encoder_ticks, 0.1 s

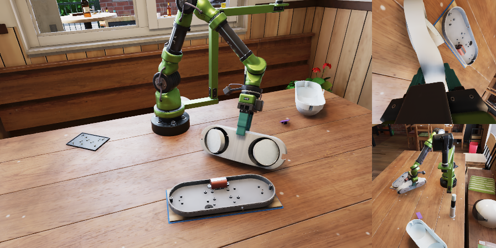R joints -43 17 5 120 -57 61 14, 311 182 106, 34 -35 -87, 62 -61 49, 50. Camera 967 -203 556, -84 24 -49, 30 95 -5
1560,2243,2109,3413,1401,2743,2209,50

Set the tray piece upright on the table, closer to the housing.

1483,2279,2101,3416,1301,2806,2317,38
